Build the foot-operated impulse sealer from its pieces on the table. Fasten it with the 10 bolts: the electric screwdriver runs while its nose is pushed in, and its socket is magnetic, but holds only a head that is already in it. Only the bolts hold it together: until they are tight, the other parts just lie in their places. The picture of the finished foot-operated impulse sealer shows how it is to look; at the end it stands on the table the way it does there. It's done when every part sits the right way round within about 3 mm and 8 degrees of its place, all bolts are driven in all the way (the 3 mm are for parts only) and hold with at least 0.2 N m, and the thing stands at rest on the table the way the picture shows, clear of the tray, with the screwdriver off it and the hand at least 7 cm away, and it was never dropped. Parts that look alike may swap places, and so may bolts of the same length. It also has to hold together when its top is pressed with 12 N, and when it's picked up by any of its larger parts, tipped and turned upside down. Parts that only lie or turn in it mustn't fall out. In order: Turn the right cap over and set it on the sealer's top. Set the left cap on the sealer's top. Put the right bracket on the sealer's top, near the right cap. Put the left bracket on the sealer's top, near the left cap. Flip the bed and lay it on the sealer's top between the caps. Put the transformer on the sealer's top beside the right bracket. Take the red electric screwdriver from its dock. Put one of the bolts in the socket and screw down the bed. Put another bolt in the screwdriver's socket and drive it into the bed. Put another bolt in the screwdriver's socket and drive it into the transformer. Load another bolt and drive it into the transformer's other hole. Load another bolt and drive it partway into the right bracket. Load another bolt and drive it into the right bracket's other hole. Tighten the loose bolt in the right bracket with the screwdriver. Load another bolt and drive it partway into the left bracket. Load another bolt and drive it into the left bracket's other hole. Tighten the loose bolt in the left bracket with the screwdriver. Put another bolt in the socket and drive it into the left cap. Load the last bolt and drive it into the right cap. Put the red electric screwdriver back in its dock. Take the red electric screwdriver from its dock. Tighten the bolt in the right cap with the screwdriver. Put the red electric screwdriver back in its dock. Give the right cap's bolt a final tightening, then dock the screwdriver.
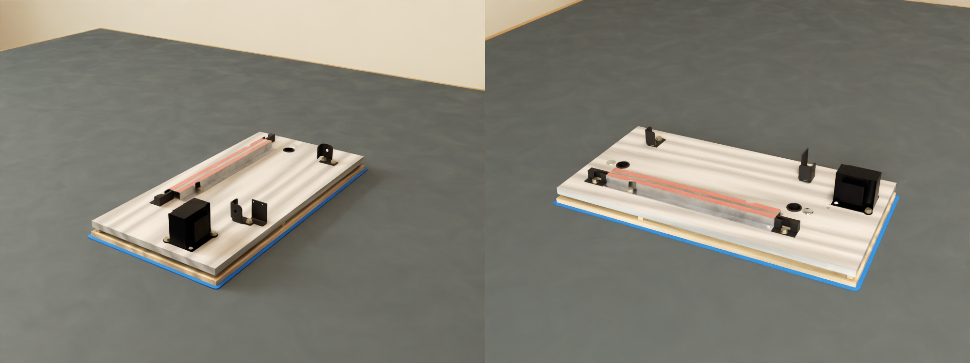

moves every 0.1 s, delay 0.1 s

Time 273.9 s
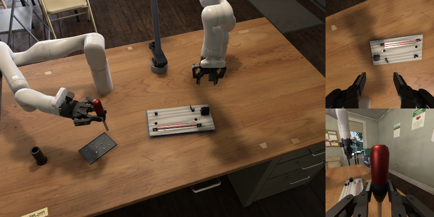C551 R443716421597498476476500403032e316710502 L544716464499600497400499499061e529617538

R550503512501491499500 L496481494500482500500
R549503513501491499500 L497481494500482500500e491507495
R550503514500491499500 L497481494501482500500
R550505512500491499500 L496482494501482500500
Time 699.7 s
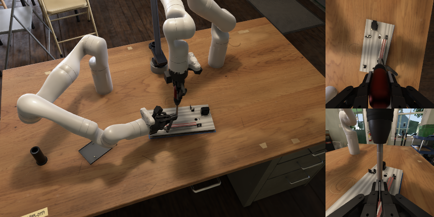C551 R514755448583524550552497415002e375704420 L513720447505600500529499404032e507638527

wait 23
R500500500500500500505
hold
hold
hold
hold
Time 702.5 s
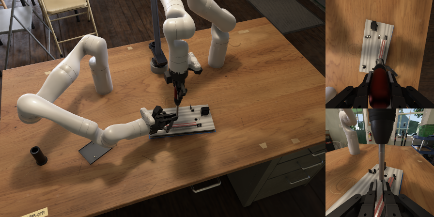C551 R514755448583524550552497415011e375704420 L514720447506600500529498404032e507638527

hold
hold
R500501500 L500499500500500501500
R499501500
R495501497 L500497501500501500500
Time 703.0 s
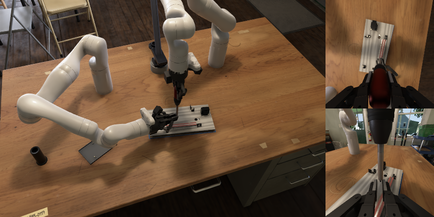C551 R513755448583524550552497415011e375704420 L514720447505600500529498404032e507638527

R489501494 L498494502500502500500
R482501489500500502500 L495491503500506500500e500498503
R478501486501501503500 L493490504500509500500
R476501484502502506500 L489492507500513500500
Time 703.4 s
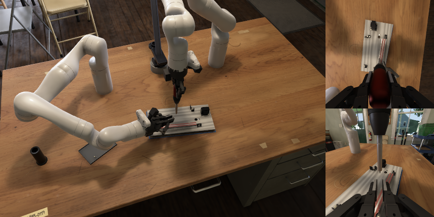C551 R508755444583526550552498415011e372703421 L512718448505600499523498403032e507637528

R475501487504502509500 L485494509500516500500
R476499488505504513500 L483499511500518500500
R477500490506505516500 L483503512500518500500
R478499492506505516500 L483506512500518500500
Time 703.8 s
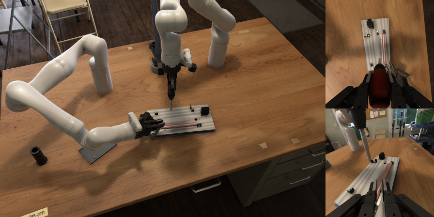C551 R497756439581535548547511412011e368693425 L505716452505600498499498400032e508635532

R478500494506506516500 L482508511500519500500
R477500493505507516500 L482509510500519500500e495501511
R476499493505507517500 L483511510500518500500
R476500492505508516500 L484512511500518500500
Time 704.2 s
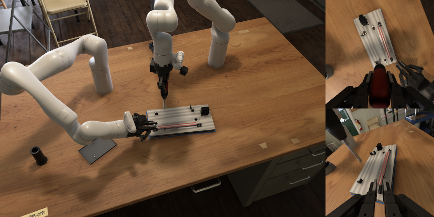C551 R487756436575549544533529410011e368674429 L497720458504600497472499404032e506634537

R477500494505509516500 L484513512500518500500
R475501494505509516500 L485514511500518500500
R475500494504509515500 L487515509499518500500
R475502494504510515500 L489514507499516500500
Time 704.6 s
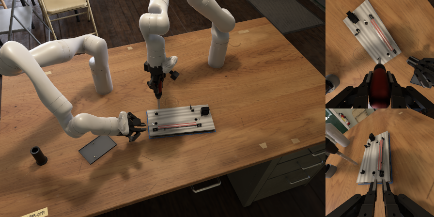C551 R476756433568563539513542410011e372657435 L491727463504600497447499415032e505634541

R476501495504510515500 L491511506500513500500
R476501496503510515500 L494508503500509500500
R476501496503511515500 L496505502500506501500
R477502495502512515500
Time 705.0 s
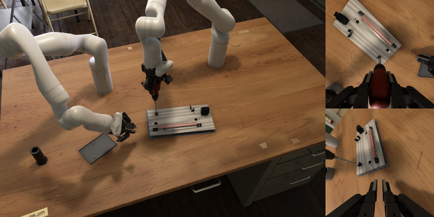C551 R465757431558574533489547412011e377644442 L487732466503600495433499426032e504634543

R476502494502512514500 L500500500
R476501495502512514500
R475501495501512514500
R476501496500512513500 L500499500
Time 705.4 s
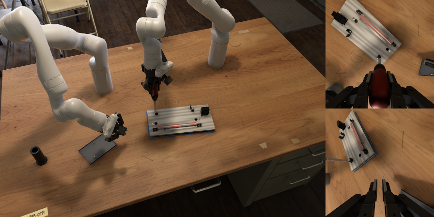C551 R455758429547584526464545419011e384633449 L487732466502600496432498427032e505634543

R475502496500513513500
R476503497500514513500
R477503497500514513500
R476504497499514512500
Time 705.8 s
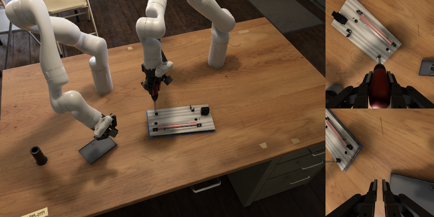C551 R444759428535592518440537429011e391625455 L487732466502600496432498427032e505634543

R477504496498514512500
R476505497498514512500
R477505497498514512500
R476506497497515511500
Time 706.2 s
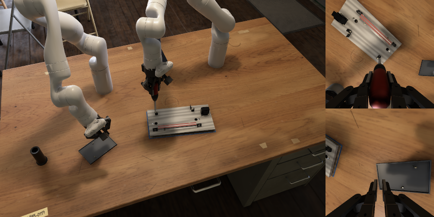C551 R433761427522597510421524443011e399619459 L487732466502600496432498427032e505634543

R477507497496515511500
R479509498496515511500
R482510497496514510500
R484511497496513509500
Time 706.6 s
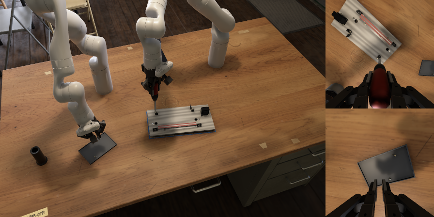C551 R423764426508600502408509462011e406616462 L487732466502600496432498427032e505634543

R488511499496511507500
R492509499497507505500
R495506500498504504500
R498503500499502502500
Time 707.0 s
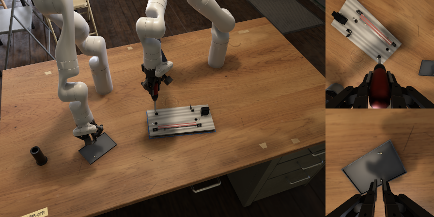C551 R418768425500600497403499475011e413617460 L487732466502600496432498427032e505634543

hold
hold
hold
hold
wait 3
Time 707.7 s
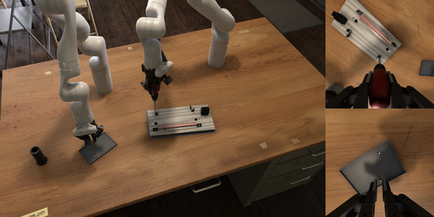C551 R418769425499600497403498476011e415617459 L487732466502600496432498427032e505634543

hold
hold
hold
hold
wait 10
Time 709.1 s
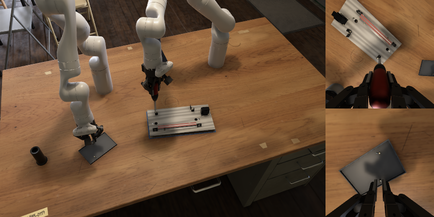C551 R418769425499600497403498476011e415617459 L487732466502600496432498427032e505634543

hold
hold
hold
hold
hold
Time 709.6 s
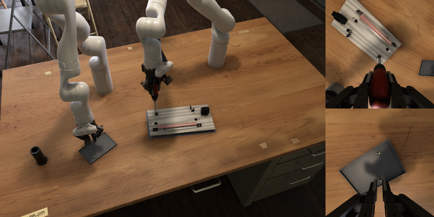C551 R418769425499600497403498476011e415617459 L487732466502600496432498427032e505634543

hold
hold
hold
hold
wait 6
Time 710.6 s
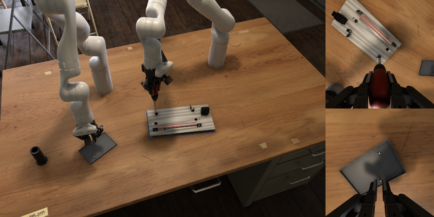C551 R418769425499600497403498476011e415617459 L487732466502600496432498427032e505634543

hold
hold
hold
hold
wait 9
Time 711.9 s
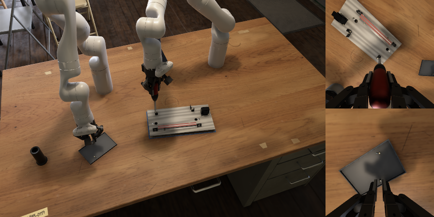C551 R418769425499600497403498476011e415617459 L487732466502600496432498427032e505634543

hold
hold
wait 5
L501500500
R500502499500499500500 L502504500e496504501
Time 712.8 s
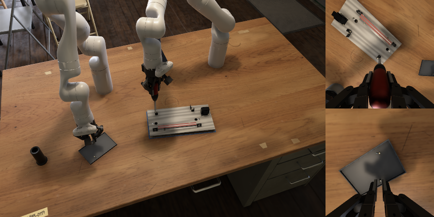C551 R418769425499600497403498476011e415617459 L487732466502600496432498427032e505634543

R500505499500498500500 L503508500
R500507499500498500500 L503511500500500499500
R501508499500498500500 L502511499
R501508500500498500500 L501509500
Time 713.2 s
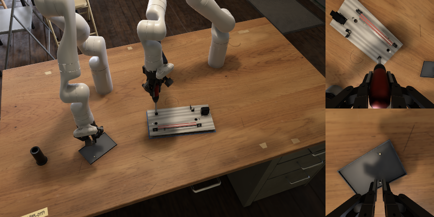C551 R418770425499600497403498474011e414618458 L488735466503600496432499427032e503635543

R500508500 L500505499
R499505500 L499502498
R500504500 L500502499
L501501500
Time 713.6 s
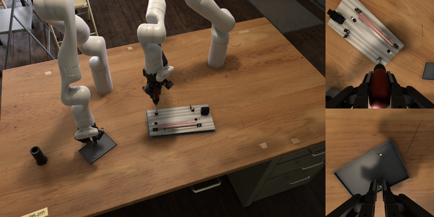C551 R418773425499600497404498473011e414620455 L488738465503600496432499427032e502637542

L501500501
R500500500 L499499501
R500500500500500500489 L498498501
L498499500
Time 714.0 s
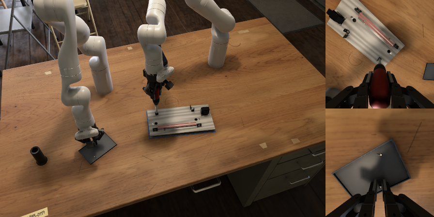C551 R418774425499600497404498473011e415620454 L488739466503600496432499427032e502637542

L499499499
L501499498
hold
L502499500
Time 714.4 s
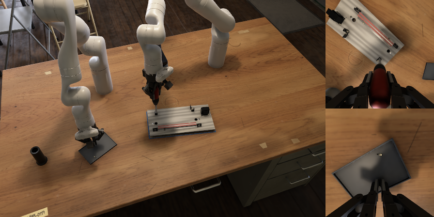C551 R418774425499600497404498473006e415620454 L488739465503600496432499427032e502637542

L501499501
L500499501
hold
L499499500
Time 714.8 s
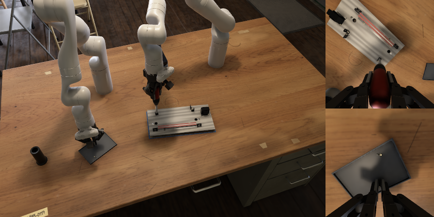C551 R418774425499600497404498473006e415620454 L488739465503600496432499427032e502637542

hold
hold
L500500500
L500500499
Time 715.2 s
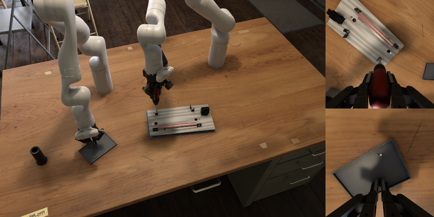C551 R418774425499600497404498473006e415620454 L488739465503600496432499427032e502637542

hold
hold
hold
hold
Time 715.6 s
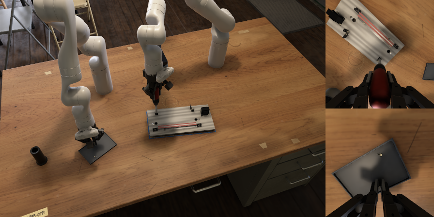C551 R418774425499600497404498473006e415620454 L488739465503600496432499427032e502637542

hold
hold
hold
hold
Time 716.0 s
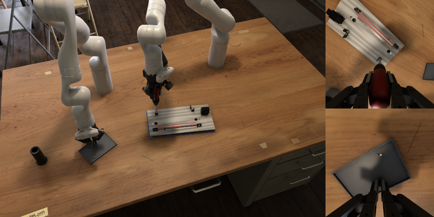C551 R418774425499600497404498473006e415620454 L488739465503600496432499427032e502637542

hold
hold
hold
hold
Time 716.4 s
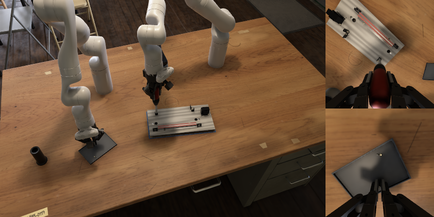C551 R418774425499600497404498473006e415620454 L488739465503600496432499427032e502637542

hold
hold
hold
hold
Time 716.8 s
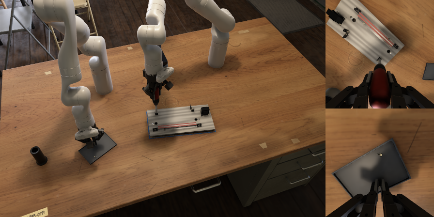C551 R418774425499600497404498473006e415620454 L488739465503600496432499427032e502637542

L500500500
hold
hold
L500499500
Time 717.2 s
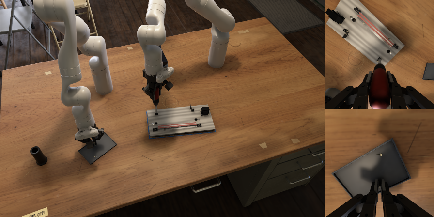C551 R418774425499600497404498473006e415620454 L488739465503600496432499427032e502637542

hold
hold
hold
hold
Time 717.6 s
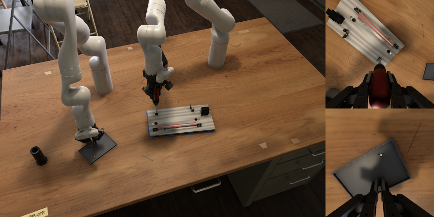C551 R418774425499600497404498473006e415620454 L488739465503600496432499427032e502637542

hold
hold
hold
hold
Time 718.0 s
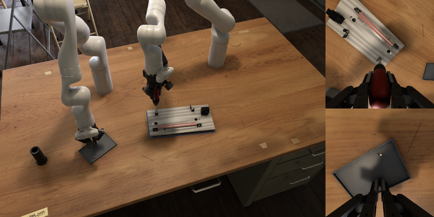C551 R418774425499600497404498473006e415620454 L488739465503600496432499427032e502637542

hold
hold
hold
hold
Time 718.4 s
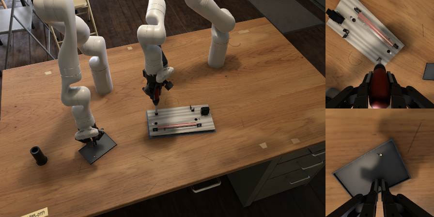C551 R418774425499600497404498473006e415620454 L488739465503600496432499427032e502637542

R500499500
R500498499 L500500499
R501496498 L501500500
R502495496 L502501501
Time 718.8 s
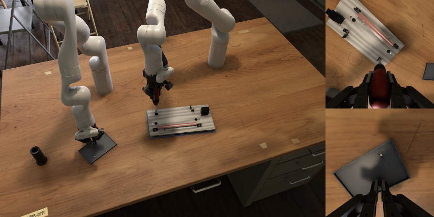C551 R418773424499600497404498473006e415620455 L488739465503600496432499427032e502637542

R504496494 L500500502
R505497492 L498501502
R504500491 L497501500
R503503491 L498501498
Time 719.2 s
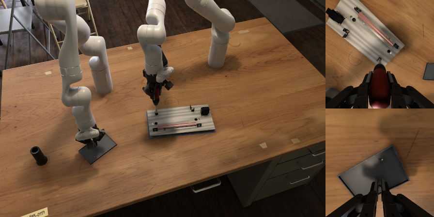C551 R420772422499600497404498473006e415619455 L488739466503600495432499427032e502637543

R502505495 L500501498
R502504497 L502500498
R501503499 L503500500
R500502500 L503500501499500500500
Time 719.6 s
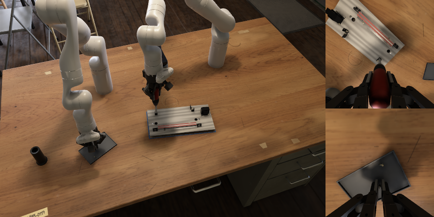C551 R421774419499600497404498473006e416621453 L488739465503600496432499427032e502637542

R500501501 L501500501
R500501501500500500514 L499500501
R500500500500500500506 L499500500
L500500499
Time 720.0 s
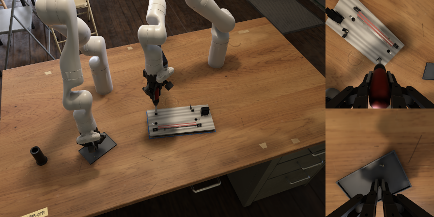C551 R421774420499600497404498473008e416621452 L488739466502600495432498427032e502636542

R500499500
R500498500 L501501500
R500496501500501500500 L501503500
R500494502500503500500 L500504501
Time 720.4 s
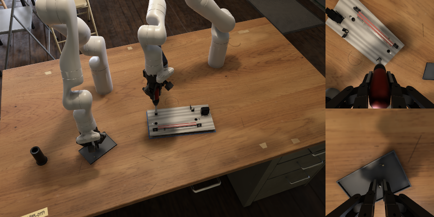C551 R421773420499600497404498473012e416621453 L488739465502600496432498427032e502637542

R499493504500507500500 L500505500
R499494507500510500497 L500506500
R499496508500512500500
R500497509500513500500 L500505500
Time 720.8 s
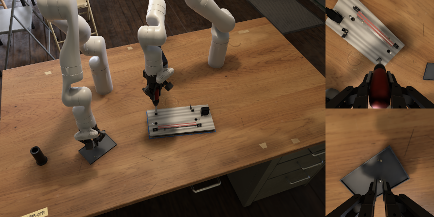C551 R420771422499600497401498484012e417619455 L488740465502600496432498427032e502637542

R499498508500511500500
R500499505500507500500 L501505500
R500499502 L501505500
R500500501500501500500 L501505500
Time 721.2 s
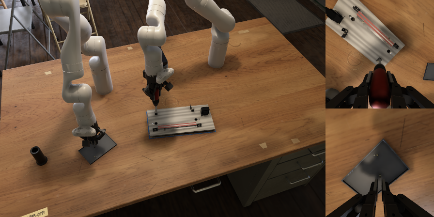C551 R420770425498600497400498498008e419618458 L488740465502600496432499427032e502637542

hold
L501506500
hold
L500505500
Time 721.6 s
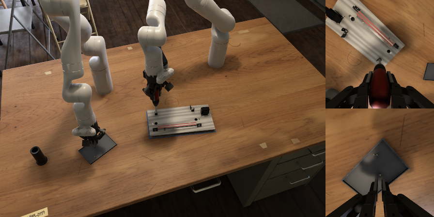C551 R420770425498600497400498498008e419617458 L488741465502600496432499427032e502637542

hold
L501505500
hold
hold
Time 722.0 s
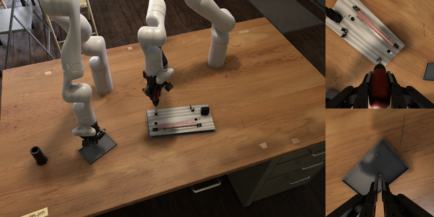C551 R420770425498600497400498498008e419618458 L488741465502600496432499427032e502637542

hold
hold
L500505500
hold
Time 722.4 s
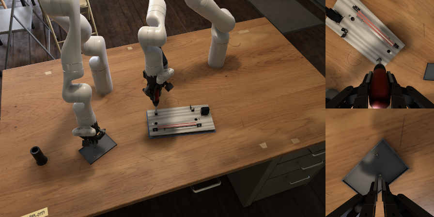C551 R420770425498600497400498498008e419618458 L488741465502600496432499427032e502637542

hold
L501505500
hold
hold
